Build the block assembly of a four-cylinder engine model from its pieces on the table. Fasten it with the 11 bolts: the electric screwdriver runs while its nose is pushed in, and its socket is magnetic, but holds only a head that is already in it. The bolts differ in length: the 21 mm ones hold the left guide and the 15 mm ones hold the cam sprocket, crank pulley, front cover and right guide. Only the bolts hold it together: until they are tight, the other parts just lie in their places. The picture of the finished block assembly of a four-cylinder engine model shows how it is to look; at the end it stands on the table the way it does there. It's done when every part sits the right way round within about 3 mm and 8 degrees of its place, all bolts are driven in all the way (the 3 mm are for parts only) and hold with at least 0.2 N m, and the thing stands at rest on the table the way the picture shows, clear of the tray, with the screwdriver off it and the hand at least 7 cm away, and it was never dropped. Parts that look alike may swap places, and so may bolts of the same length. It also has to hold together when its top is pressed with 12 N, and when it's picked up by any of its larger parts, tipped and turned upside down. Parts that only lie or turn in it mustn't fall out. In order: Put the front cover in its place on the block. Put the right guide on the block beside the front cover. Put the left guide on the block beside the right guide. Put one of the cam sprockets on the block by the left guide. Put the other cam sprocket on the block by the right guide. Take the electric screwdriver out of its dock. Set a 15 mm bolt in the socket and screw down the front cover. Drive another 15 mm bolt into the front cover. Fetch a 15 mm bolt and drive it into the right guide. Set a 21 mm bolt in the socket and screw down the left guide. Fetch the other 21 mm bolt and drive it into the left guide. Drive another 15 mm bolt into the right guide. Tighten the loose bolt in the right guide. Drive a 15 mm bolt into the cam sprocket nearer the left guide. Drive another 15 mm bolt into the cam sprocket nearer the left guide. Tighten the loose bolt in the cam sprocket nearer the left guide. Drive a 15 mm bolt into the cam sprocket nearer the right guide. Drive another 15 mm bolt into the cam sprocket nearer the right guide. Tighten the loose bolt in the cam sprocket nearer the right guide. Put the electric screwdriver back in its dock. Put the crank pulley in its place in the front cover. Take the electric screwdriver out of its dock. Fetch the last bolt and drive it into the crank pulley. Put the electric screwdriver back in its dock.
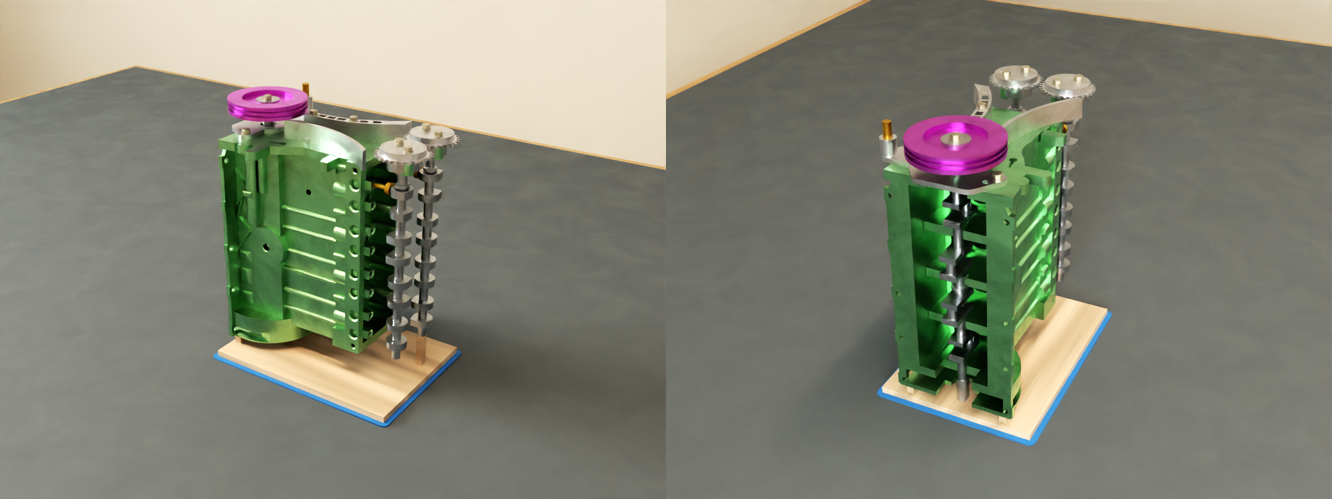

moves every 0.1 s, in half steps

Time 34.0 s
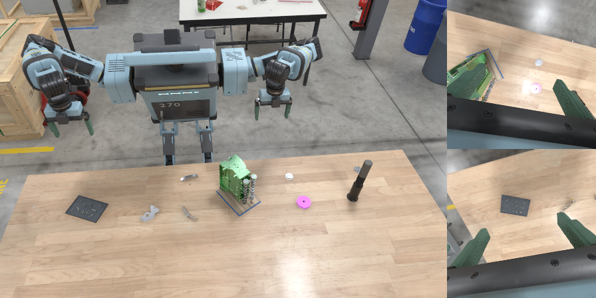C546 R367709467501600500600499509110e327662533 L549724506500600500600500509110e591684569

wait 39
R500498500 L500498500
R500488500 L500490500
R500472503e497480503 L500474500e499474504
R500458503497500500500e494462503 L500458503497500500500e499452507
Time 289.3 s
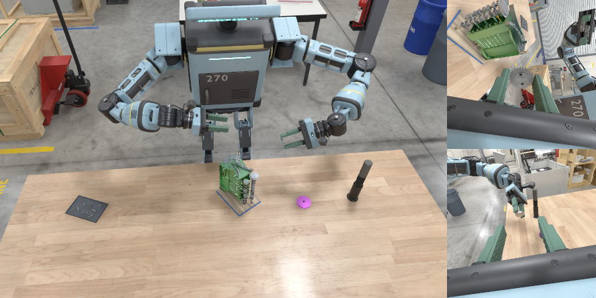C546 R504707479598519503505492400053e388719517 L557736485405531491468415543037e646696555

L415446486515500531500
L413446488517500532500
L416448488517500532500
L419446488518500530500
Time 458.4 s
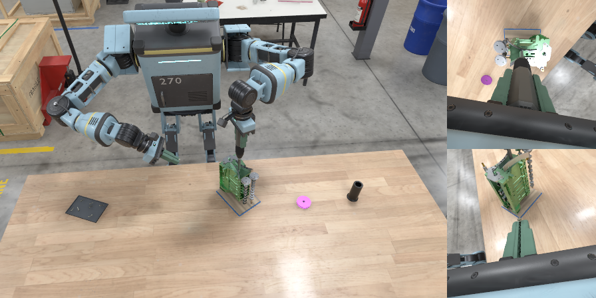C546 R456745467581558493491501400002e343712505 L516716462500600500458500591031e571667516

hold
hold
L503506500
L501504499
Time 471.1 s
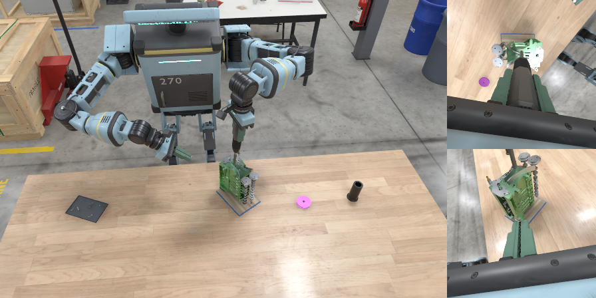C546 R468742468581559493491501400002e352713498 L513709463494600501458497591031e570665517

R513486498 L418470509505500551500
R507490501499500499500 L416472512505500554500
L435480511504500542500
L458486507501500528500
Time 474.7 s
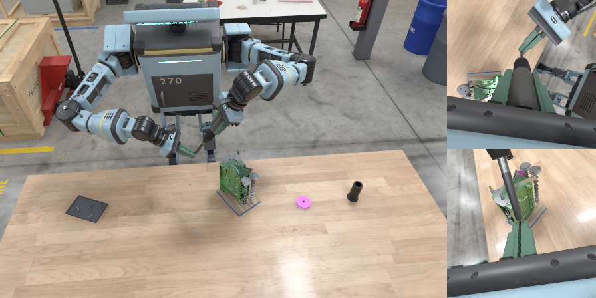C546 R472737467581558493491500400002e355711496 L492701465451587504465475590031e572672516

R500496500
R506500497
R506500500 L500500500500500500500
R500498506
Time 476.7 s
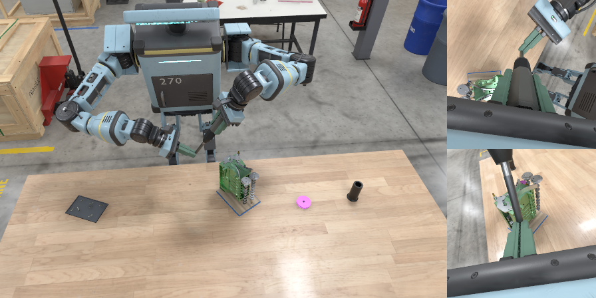C546 R473736467586550492491500400002e354713498 L492701465451587505465475590031e572672516

hold
hold
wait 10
R500500500501500499514
hold
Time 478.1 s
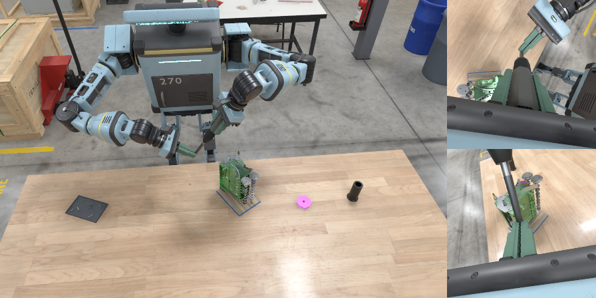C546 R473736467586550492491501400009e354714498 L492701465451587505465475590031e572672516

hold
hold
hold
hold
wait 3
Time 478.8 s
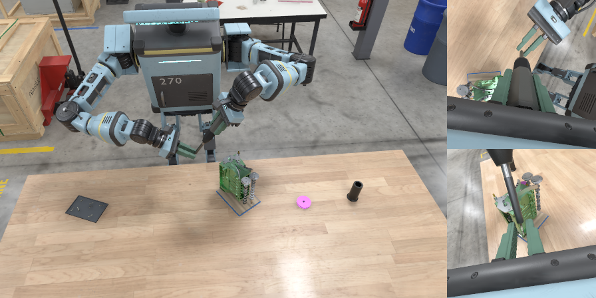C546 R473736467586550492491501400016e354714498 L492701465451587505465475590031e572672516

hold
hold
hold
hold
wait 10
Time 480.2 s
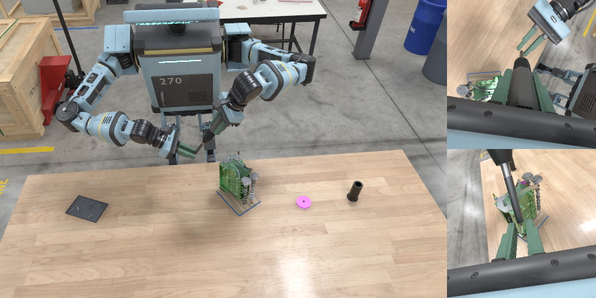C546 R473736467586550492491501400016e354714498 L492701465451587505465475590031e572672516

hold
hold
hold
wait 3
R499498501 L504498501500500497500
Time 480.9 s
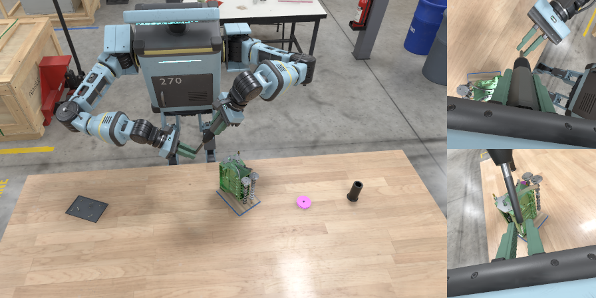C546 R473736467586550492491501400016e354714498 L492701465451587505465475590031e572672516

R494496503 L514500505500500489500
R486494501499500501500 L533498511499500477500e500472508
R470494500 L556496519497500462500
R453500498497498506500 L570494524494500451500
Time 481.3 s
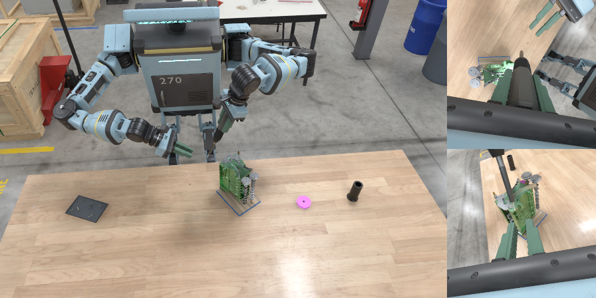C546 R469735467586551492491500400016e351712500 L501701468471596503460485591031e572667518

R437516494499494513500 L573504524494500448500
R427524487498490517500 L563508520495500455500
R420536480497490521500 L543518512499500472500
R414544478495490526500 L524522506499500486500
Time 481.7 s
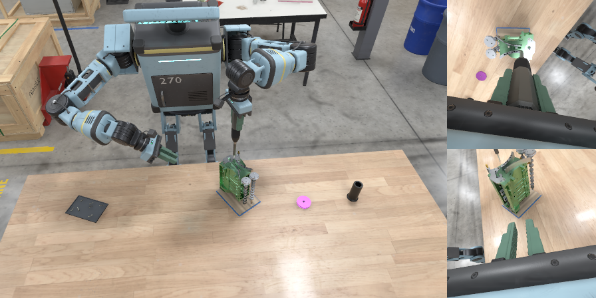C546 R452742464578562496498497400016e343710504 L513704472498600500458499591031e573662520

R413548477495488526500 L511520502500500494500
R411548475495488526500 L503512503
R410548477497488527500
R408546475497488527500 L500500500
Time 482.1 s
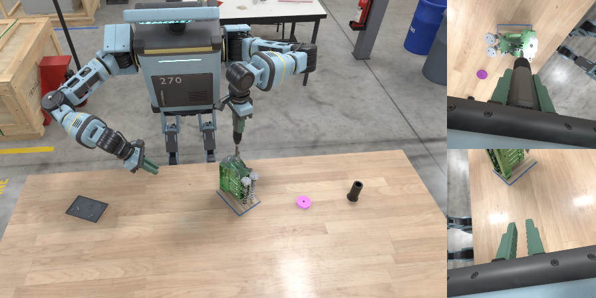C546 R433752459565576501508494400016e338708507 L513707472500600500458500591031e573664520

R407544477495488526500e482484508
R409544478495488526500 Le497494500
R409544478495488526500
R411542478495490526500
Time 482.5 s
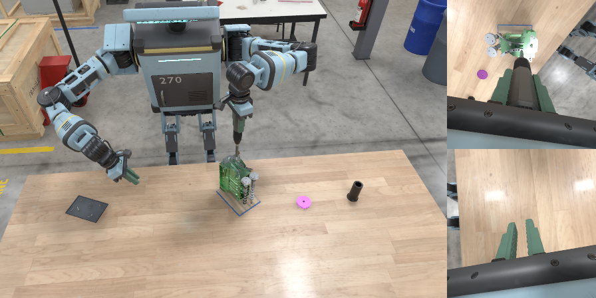C546 R413761454550586503518492402016e335705509 L514707472500600500458500591031e573663520

R411548478497490527500 L500502500501500499500
R411544475494488527500
R410544474494488527500
R408546475495490526500
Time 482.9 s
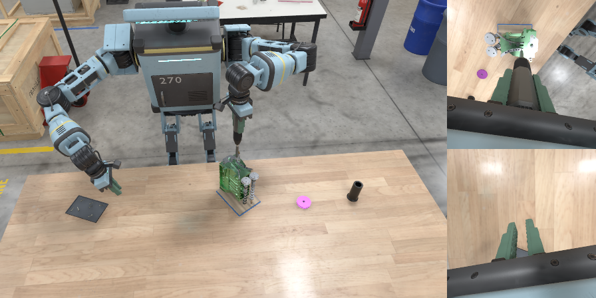C546 R394771448532595503528494404016e334705510 L514707472500600500458500591031e573663520

R407546474497490527500
R410544474495488526500
R407544474495488526500
R410544477495490526500
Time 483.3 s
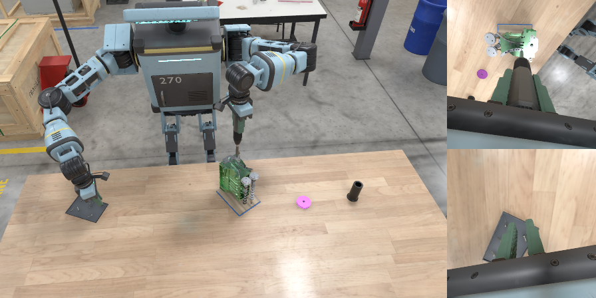C546 R374781443514599502536497407016e335706509 L514707472500600500458500591031e573663520

R421536479495490523500
R436526481495492520500
R454518488498494514500
R474512493498496509500
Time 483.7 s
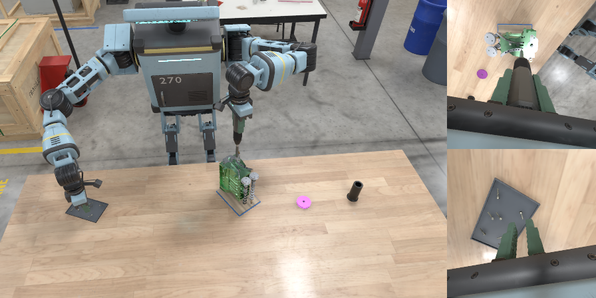C546 R361786439501600500542500409016e337707508 L514707472500600500458500591031e573663520

R487506496
hold
hold
R501500501
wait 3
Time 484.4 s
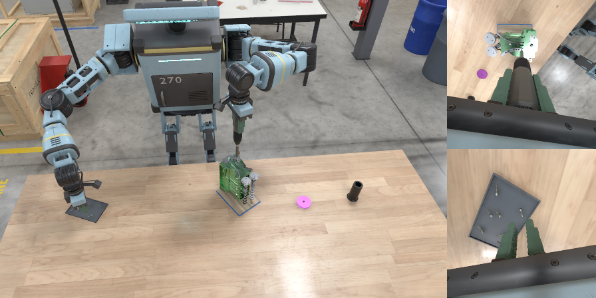C546 R361787439500600499542499409016e337707508 L514707472500600500458500591031e573663520

hold
hold
hold
hold
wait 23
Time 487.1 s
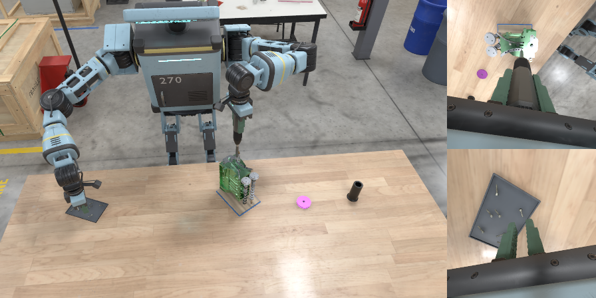C546 R361787439500600499542499409016e337707508 L514707472500600500458500591031e573663520

hold
hold
hold
hold
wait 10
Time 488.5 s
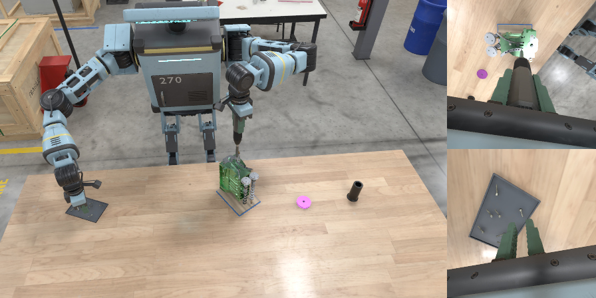C546 R361787439500600499542499409016e337707508 L514707472500600500458500591031e573663520

hold
hold
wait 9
R499504499500500500493
R499514499 L499502501
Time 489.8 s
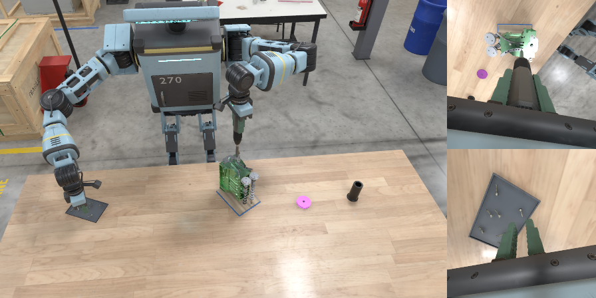C546 R361787439500600499542499409015e337707508 L514707472500600500458500591031e573663520

R497526497501498501500 L500506500
R497538494501496501500 L501508499
R500542494 L501506499
R500536497 L500504500
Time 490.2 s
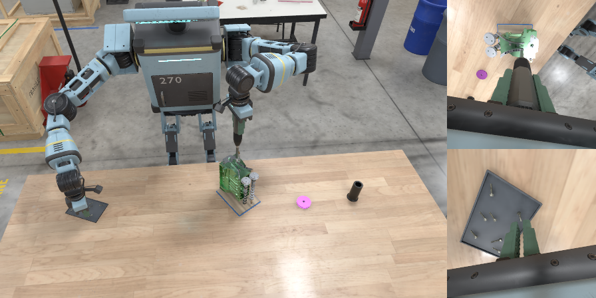C546 R360793438500600500544500410008e340711507 L514709472500600500458500591031e573664520

R499524499 L500502500
R499514501500498500503
R500506503500498500503
R501502501500500500497
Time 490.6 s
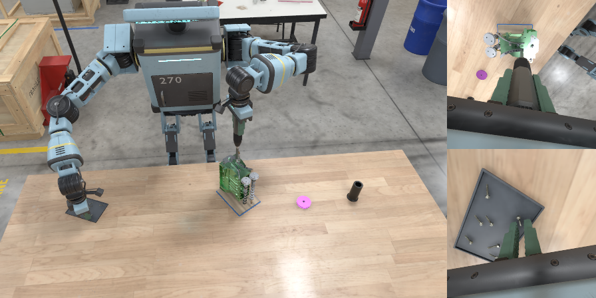C546 R360798438500600500544500410011e342712506 L514709472500600500458500591031e573664520

R503502503
R504502504
R509502505500500500504e493496499
R507502507500500500514
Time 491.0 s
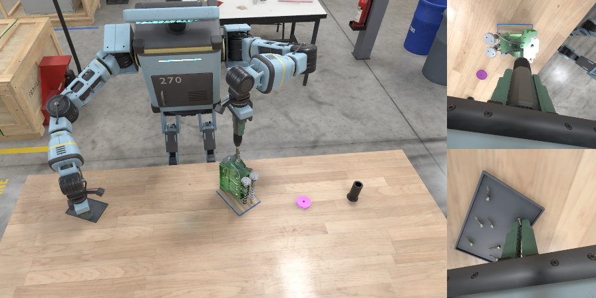C546 R361798438499600500544500410005e341712506 L514709472500600500458500591031e573664520

R506502505501500499503
hold
R503504497
R499506501
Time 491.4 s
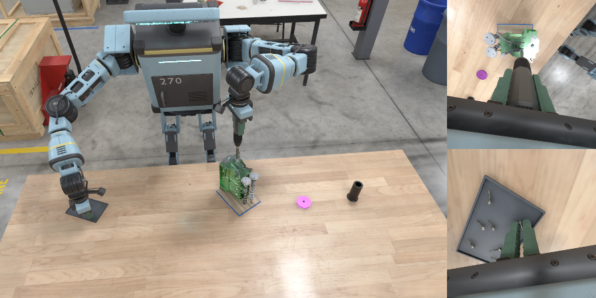C546 R362798439500600500544500410007e341712506 L514709472500600500458500591031e574665520

R499506501
R499508501
R500506500500500500497
hold
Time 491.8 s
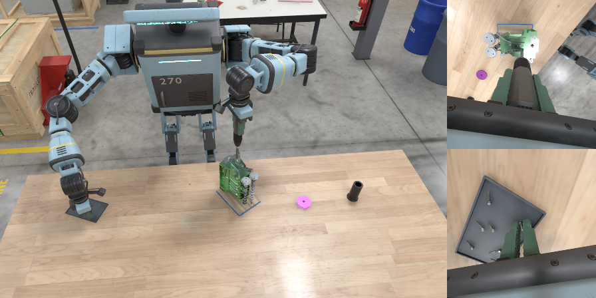C546 R362799439500600500544500410007e341712506 L514709472500600500458500591031e573665520

hold
hold
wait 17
L500506500
L500518500
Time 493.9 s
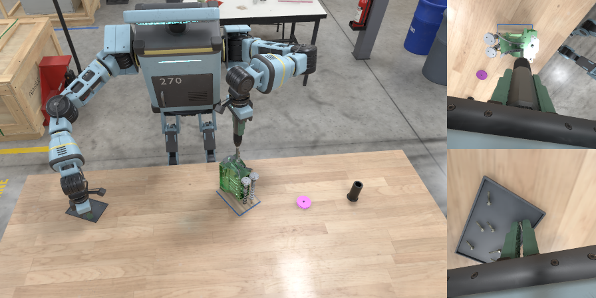C546 R362799439500600500544500410006e341712506 L514710472500600500458500591031e574665520

L500520500
L500514500
L500508500
hold
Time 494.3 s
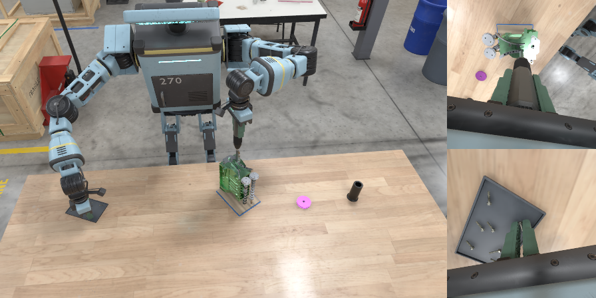C546 R362799439500600500544500410006e341712506 L514713472500600500458500591031e574666519

L500506500
hold
Le501516496
R497502500 L500508500
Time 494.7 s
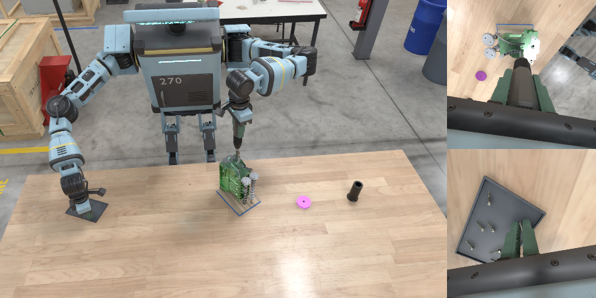C546 R362799439500600500544500410006e341712506 L514713472500600500458500591031e574667519

L500510500
hold
L500508500
L500510500
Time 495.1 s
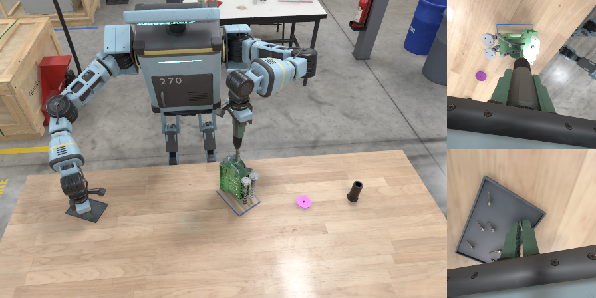C546 R362799439500600500544500410006e341713506 L514713472500600500458500591031e574668519

hold
hold
hold
L500510500
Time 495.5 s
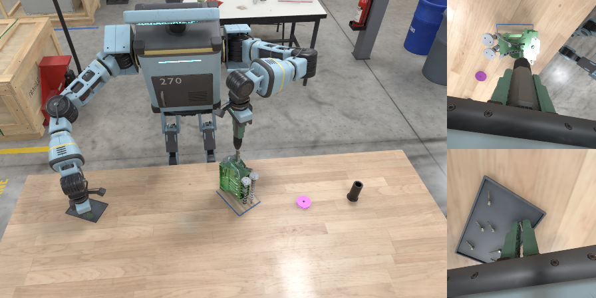C546 R362799439500600500544500410006e341713506 L514713472500600500458500591031e574668519

hold
hold
hold
L500510500
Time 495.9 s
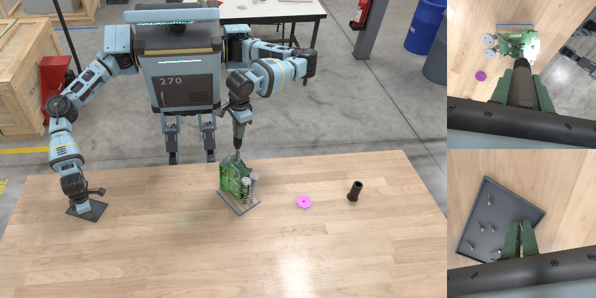C546 R362799439500600500544500410006e341713506 L514714472500600500458500591031e574669519

hold
hold
hold
L500510500
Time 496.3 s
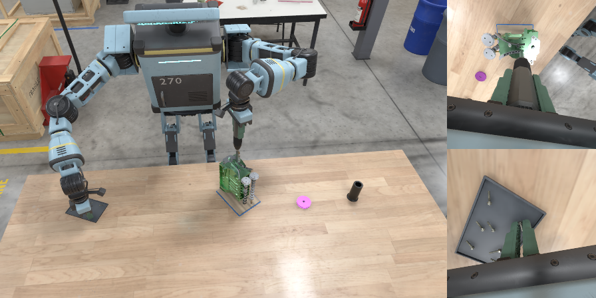C546 R362799439500600500544500410006e341713506 L514714472500600500458500591031e574669519

hold
hold
L500510500
hold
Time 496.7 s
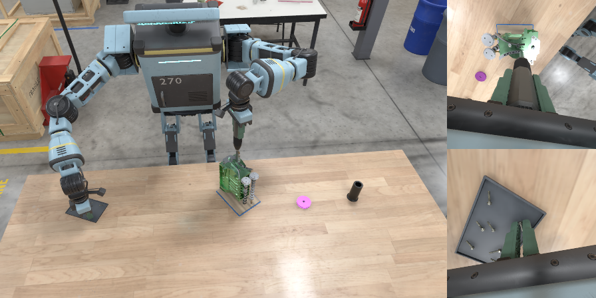C546 R362799439500600500544500410006e341713506 L514714472500600500458500591031e574669519

hold
L500510500
hold
L500510500
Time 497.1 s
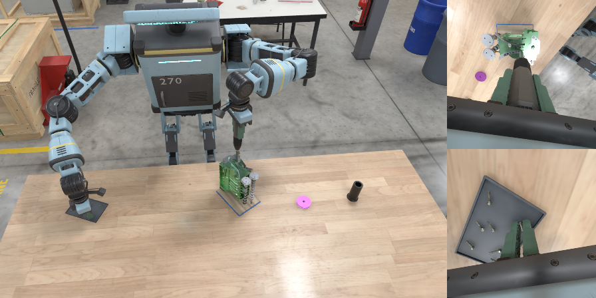C546 R362799439500600500544500410006e341713506 L514714472500600500458500591031e574669519

hold
L500512500
hold
L500510500
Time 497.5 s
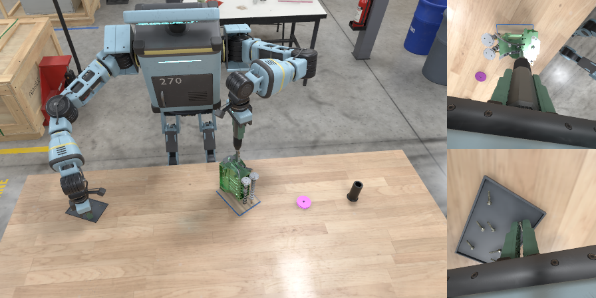C546 R362799439500600500544500410006e341713506 L514714472500600500458500591031e574669519

hold
hold
L500510500
R499502499500500500504
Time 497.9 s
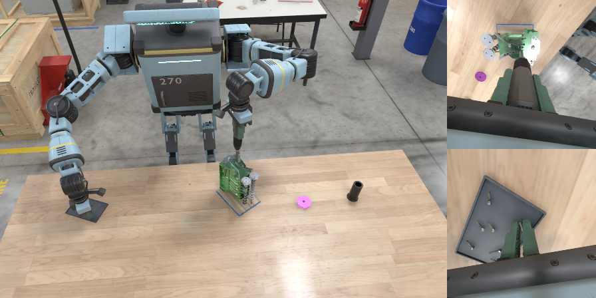C546 R362799439500600500544500410006e341713506 L514714472500600500458500591031e574669519

L500512500
hold
hold
hold
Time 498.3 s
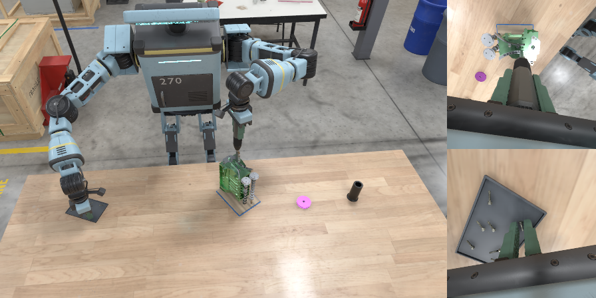C546 R362799439500600500544500410010e341713506 L514715472500600500458500591031e574669519

hold
R499500499
R497494500499506501500
R496486502499514501505
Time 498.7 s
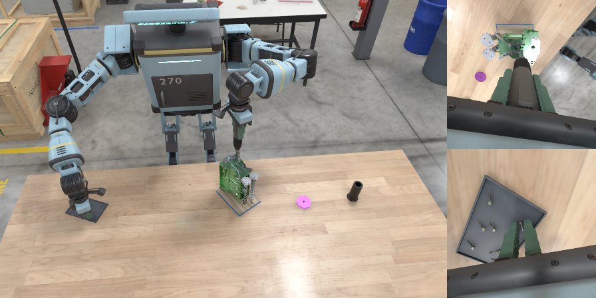C546 R361799439500600500543500410010e340712507 L514715472500600500458500591031e574669519

R489480506500530500500
R482476508500546500500
R476480514500562500500 L500510500
R472482515500574500500
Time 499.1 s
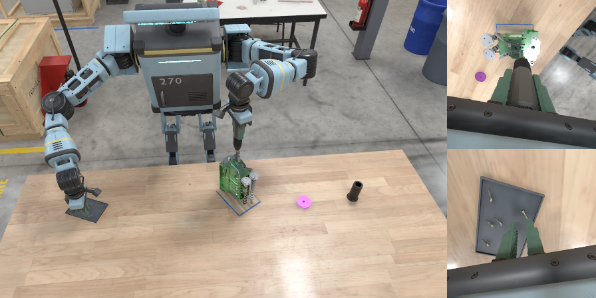C546 R358794441499600500511500401015e336710509 L514715472500600500458500591031e574669519

R470484518500580500500 L500512500
R470482518500580500500
R470482518500580500500
R471484517500578500500
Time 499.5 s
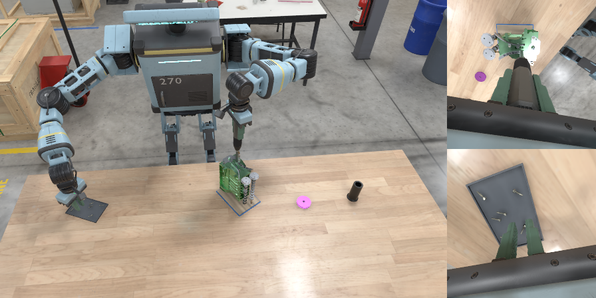C546 R351790445499600500454500411015e331708514 L514715472500600500458500591031e574669519

R474486514500572500500
R478488512500560500500e485486513
R483492509500544500500
R492494503500528500500
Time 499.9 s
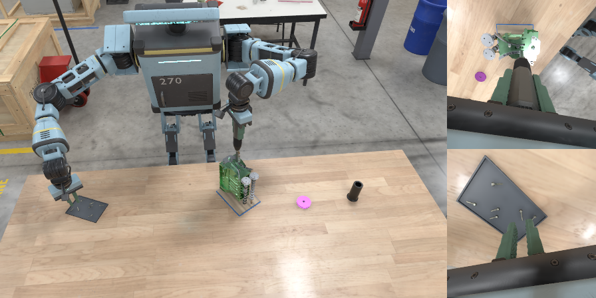C546 R346787448499600500420500441015e327705518 L514715472500600500458500591031e574669519

R496500502500512500500
hold
hold
hold
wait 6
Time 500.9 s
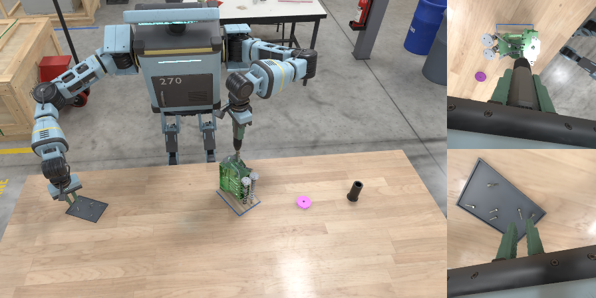C546 R346787448499600500417500445015e327705518 L514715472500600500458500591031e574669519

hold
hold
hold
hold
R500500500
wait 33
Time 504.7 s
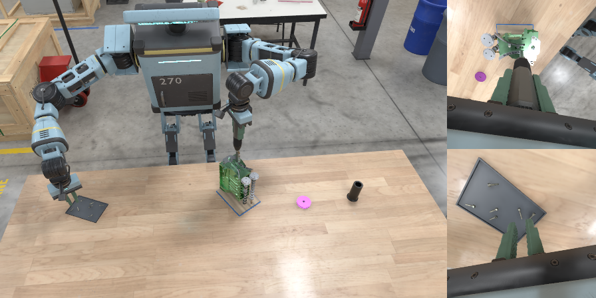C546 R346787448499600500417500445015e327705518 L514715472500600500458500591031e574669519

R501500499500500500495
R500504500
R500512500
R500522500500498500500
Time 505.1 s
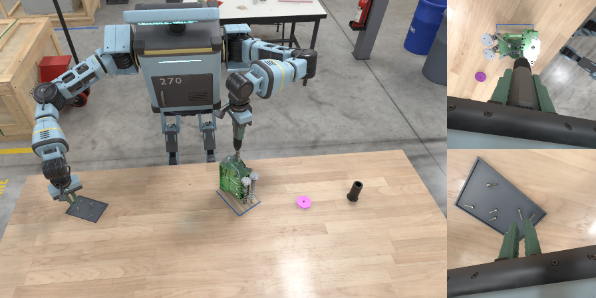C546 R346789449500600500417500445010e327706518 L514715472500600500458500591031e574669519

R500532500
R499538501500498500500
R500538503500498500500
R503530500
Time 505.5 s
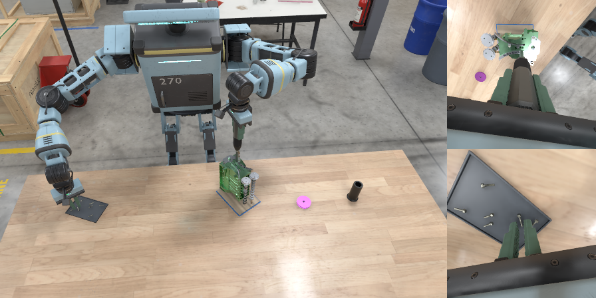C546 R346796449500600500417500444010e329709517 L514715472500600500458500591031e574669519

R503522500
R500516500
R500510500
hold
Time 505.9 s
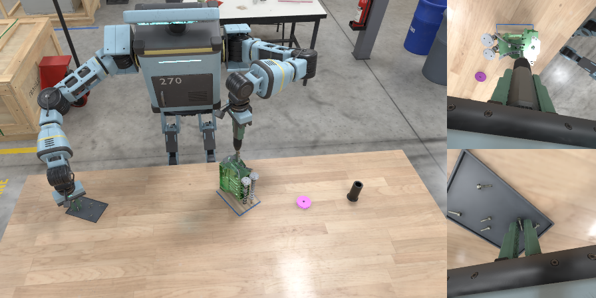C546 R346799449500600500417500444010e330711517 L514715472500600500458500591031e574669519

hold
hold
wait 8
R500502500500500500490
hold
